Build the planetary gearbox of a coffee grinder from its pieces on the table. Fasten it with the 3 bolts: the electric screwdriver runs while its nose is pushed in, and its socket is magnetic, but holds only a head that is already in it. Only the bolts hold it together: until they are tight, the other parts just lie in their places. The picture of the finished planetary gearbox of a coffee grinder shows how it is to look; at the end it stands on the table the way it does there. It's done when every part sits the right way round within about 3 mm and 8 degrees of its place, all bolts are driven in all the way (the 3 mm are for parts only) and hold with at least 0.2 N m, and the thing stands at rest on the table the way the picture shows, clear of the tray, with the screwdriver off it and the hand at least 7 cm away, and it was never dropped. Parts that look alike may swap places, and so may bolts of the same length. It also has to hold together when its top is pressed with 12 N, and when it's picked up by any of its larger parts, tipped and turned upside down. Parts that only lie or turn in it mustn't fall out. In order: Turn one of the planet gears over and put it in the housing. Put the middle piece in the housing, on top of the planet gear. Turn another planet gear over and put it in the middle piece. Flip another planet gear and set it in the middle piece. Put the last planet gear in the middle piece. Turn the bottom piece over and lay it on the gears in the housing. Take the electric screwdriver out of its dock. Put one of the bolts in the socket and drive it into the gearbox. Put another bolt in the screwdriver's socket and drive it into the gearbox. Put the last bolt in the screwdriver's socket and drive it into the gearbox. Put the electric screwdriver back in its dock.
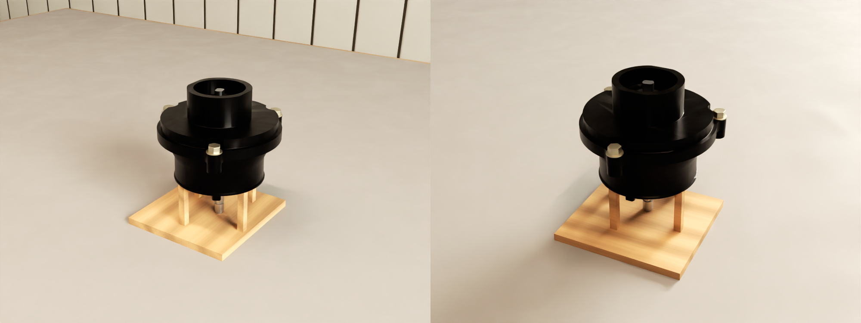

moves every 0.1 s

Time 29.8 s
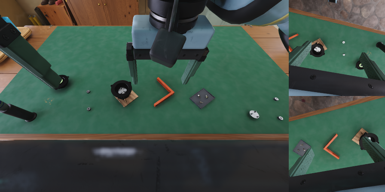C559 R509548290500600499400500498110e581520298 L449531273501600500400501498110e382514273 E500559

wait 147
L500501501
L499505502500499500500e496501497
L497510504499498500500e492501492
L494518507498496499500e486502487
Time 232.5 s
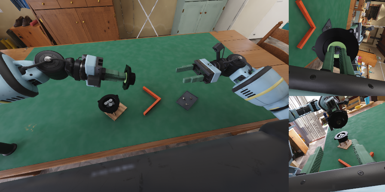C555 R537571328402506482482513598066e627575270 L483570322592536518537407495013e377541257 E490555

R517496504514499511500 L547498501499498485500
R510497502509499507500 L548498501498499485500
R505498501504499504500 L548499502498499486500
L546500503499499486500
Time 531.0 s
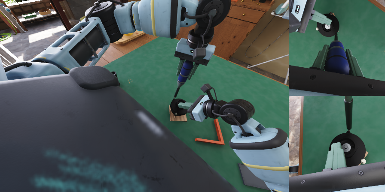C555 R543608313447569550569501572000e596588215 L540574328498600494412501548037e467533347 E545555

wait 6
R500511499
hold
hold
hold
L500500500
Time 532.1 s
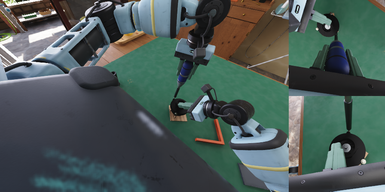C555 R543608314447568550569501572000e596588214 L540574328498600494412501548037e467533347 E545555

L499501500
L499503500
L499504499
L499504499
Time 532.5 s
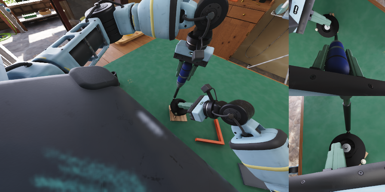C555 R543608313447568550569501572000e596588214 L539575327498600494412501548037e467534348 E545555

L500503500
L501504501
L501499501
hold
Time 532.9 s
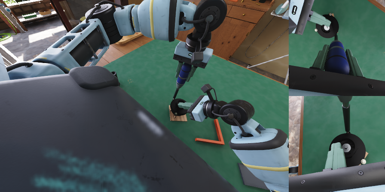C555 R543608314447568550569500572000e596588215 L539576327498600494412501548037e467535348 E545555

hold
hold
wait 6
L501500501
L503501502
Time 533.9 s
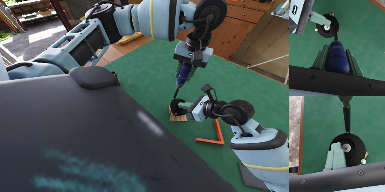C555 R543608314447568550569500572000e596588214 L540576327498600494412501548037e467535348 E545555

L502501502
hold
L499500501501500500500
L498500500
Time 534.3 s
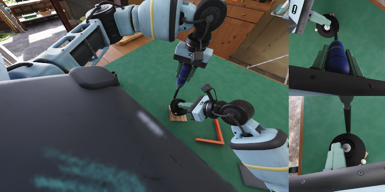C555 R543608314447568550569501572000e596588214 L540577327498600494412501548037e467535348 E545555

L499500499
L501500499
L502501499
L503501500
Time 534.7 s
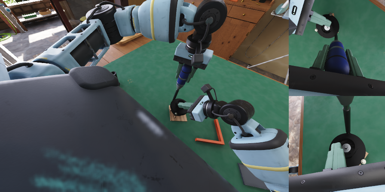C555 R543608313447568550569501572000e596588214 L540577327498600495412501548037e467535348 E545555

L502501502
L502500503
L500500504
L499500503
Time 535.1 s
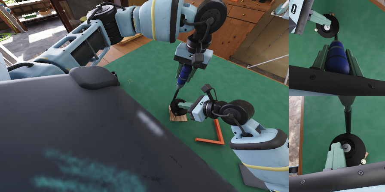C555 R543608314447568550569500572000e596588215 L540578327497600494412501548037e468535347 E545555

L498501502
L497501500
L499501499
L501501500
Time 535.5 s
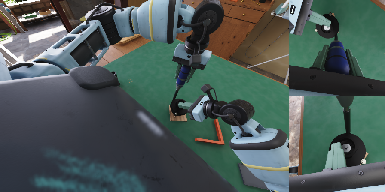C555 R543608314447568550569500572000e596588214 L539578327499600494412502548037e466536348 E545555

L502501501
hold
hold
hold
Le506526499
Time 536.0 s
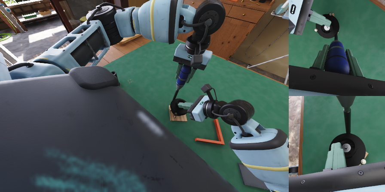C555 R543608314447568550569500572000e596588215 L540578327498600494412501548037e467536348 E545555

hold
L500502501
L500503501
L500504501
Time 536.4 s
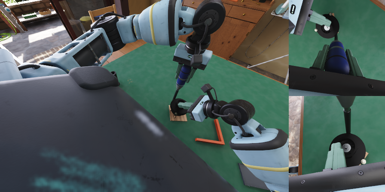C555 R543608313447568550569500572000e596588215 L540578327498600494412501548037e468542347 E545555

L501505501
hold
L500504501
L500505501
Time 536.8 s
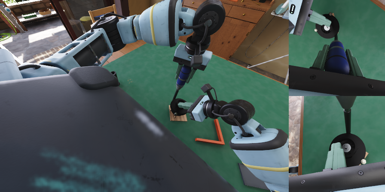C555 R543608313447568550569500572000e596588215 L540578327498600494412501548037e468542347 E545555

hold
hold
L500505501
hold
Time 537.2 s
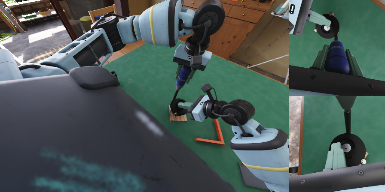C555 R543608313447568550569500572000e596588215 L540579327498600494412501548037e468542347 E545555

L500505501
L500505501
hold
L500506501
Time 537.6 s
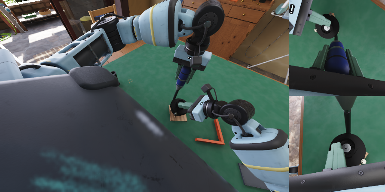C555 R543608313447568550569500572000e596588215 L540579327498600494412501548037e468543347 E545555

hold
hold
hold
hold
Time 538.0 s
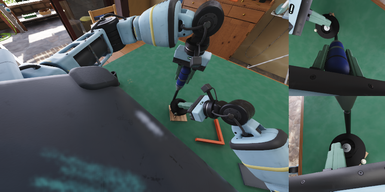C555 R543608313447568550569500572000e596588215 L540579327498600494412501548037e468543347 E545555

hold
L500505501
hold
L500506501
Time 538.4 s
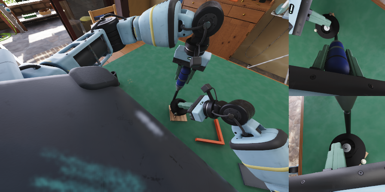C555 R543608313447568550569500572000e596588215 L540579327498600494412501548037e468543347 E545555

hold
hold
hold
hold
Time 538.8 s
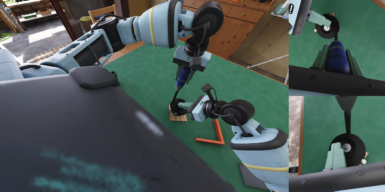C555 R543608313447568550569500572000e596588215 L540580327498600494412501548037e468543347 E545555

hold
L500505501
hold
L500506501
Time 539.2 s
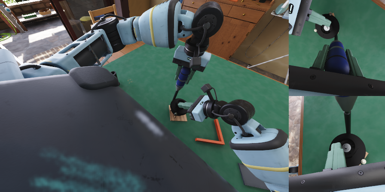C555 R543608313447568550569500572000e596588215 L540580327498600494412501548037e468543347 E545555

hold
hold
hold
hold
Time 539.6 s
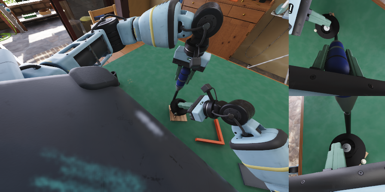C555 R543608313447568550569500572000e596588215 L540580327498600494412501547037e468543347 E545555

hold
hold
hold
hold
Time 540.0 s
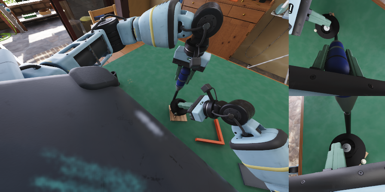C555 R543608313447568550569500572000e596588215 L540580327498600494412501548037e468543347 E545555

Le505523496
hold
hold
hold
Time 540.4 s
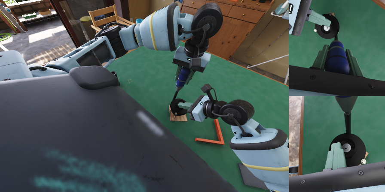C555 R543608314447568550569500572000e596588215 L540580327498600494412501548037e469549347 E545555

hold
hold
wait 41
R501510499 L500503501
R501509499 L500502502e498493501
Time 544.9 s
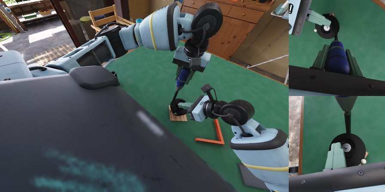C555 R543608313447568550569501572000e596588215 L540580327498600494412501548037e469549347 E545555

R501506499 L500499501
R501501498 L500495501e499487502
R503495496 L500489501e499481502
R506488493 L499481501e498477501
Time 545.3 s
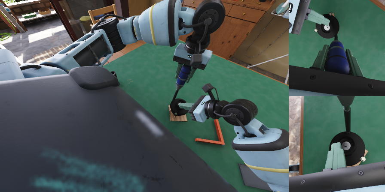C555 R544606312448570549569501572000e597587214 L539577327498600494412501548037e468543347 E545555

R510482490 L494476502501497500500e494474501
R515484485 L488481505501492500500e486475503
R521486482 L480486510501486500500e476476505
R526490477 L472490514501481500500
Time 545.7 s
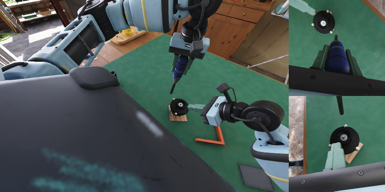C555 R552599305448570549569501572000e602583209 L532569330499600495406500533037e462532348 E545555

R531492473 L465494518501476500500e461494504
R534494470 L461497521501472500500
R535498468 L460501522500471501500
R535501466 L460503522500471501500
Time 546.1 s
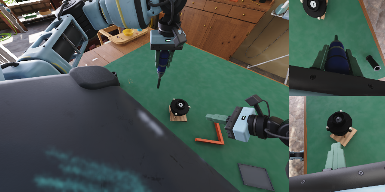C555 R568598292448570549569501572000e609581194 L516570339500600496400500492037e444532349 E545555

R536499466 L460500523501472500500
R536500467 L458500522501472500500
R534500470 L457499521500471500500
R530500475 L458499520500472500500
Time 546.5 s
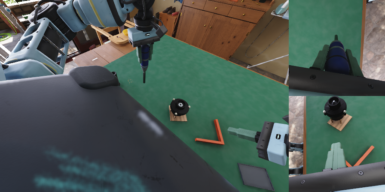C555 R583598278448570549569501572000e612578178 L497570349502600497413501450037e424534346 E545555

R523501481 L459499521500472500500
R516501487 L459499522500472500500
R508500494 L459498521500472499500
R503500498 L459498520500471499500
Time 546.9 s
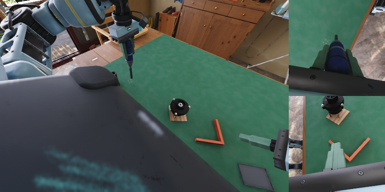C555 R589598274448570549569501572000e613576171 L479569358505600498443501418037e407536339 E545555

L460499520500471500500
L459501521500472500500
L459500522500472499500
L460499521499473499500
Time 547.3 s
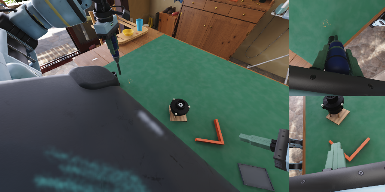C555 R589598274448570549569501572000e613576171 L461570367506600500483501401037e395537331 E545555

L465498518499476499500
L471498515500480500500
L481498511500487500500
L489499507500492500500
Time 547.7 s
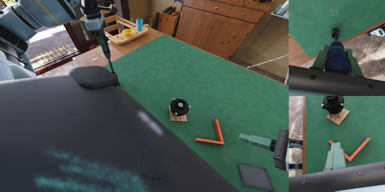C555 R589598274448570549569501572000e613576171 L450569373507600501509500400037e389537325 E545555

hold
hold
hold
hold
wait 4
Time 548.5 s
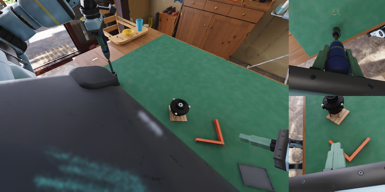C555 R589598274448570549569501572000e613576171 L449569373507600501511500401037e389537325 E545555

L500501500
L500505499
L499512499e498505498
L499519500
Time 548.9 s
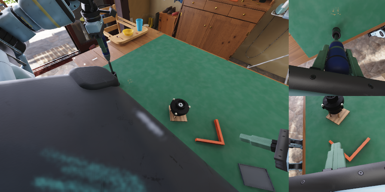C555 R589597273448570549569501572000e613575171 L449573373507600501511500401037e388536324 E545555

L500524500
L500526500
L500529499
L500528500
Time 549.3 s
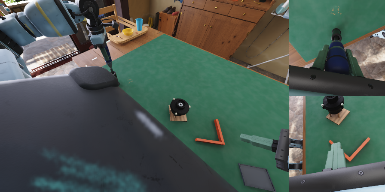C555 R589596273448570549569501572000e613575171 L449585373507600501511500401037e386537323 E545555

L500524500
L500519500
L500512500
L500505499
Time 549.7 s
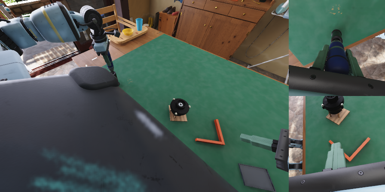C555 R589596273448570549569501572000e613575171 L449593373507600501511500401037e386537322 E545555

L500501499
hold
L499499500
hold
L500499500
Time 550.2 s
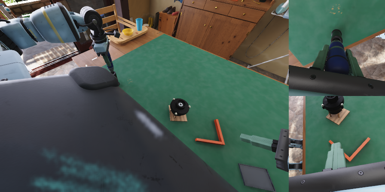C555 R589596273448570549569501572000e613575171 L449593373507600501511500401037e386537322 E545555

hold
hold
L500501500
L500502499
L500503499
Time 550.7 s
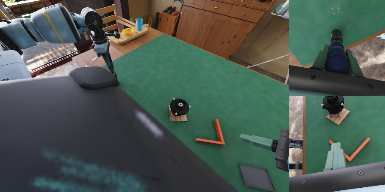C555 R589596273448570549569501572000e613575171 L449594372507600501511500401037e386537322 E545555

L500503500
L500504500
L500503500
L500503500
